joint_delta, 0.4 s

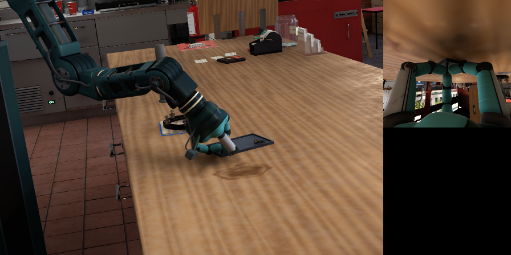R joints 13 21 76 18 -64 -144, 572 15 777, 11 63 -77, -79 53 32, 7, tips 0 -11 135, 10 6 136, -11 6 135. Torso joints 647. Base. Camera 994 -1219 1194, -36 89 -27, 93 35 -11

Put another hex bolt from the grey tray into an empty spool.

R510501503504492491496t500501500i498498499m502497498 B500500500
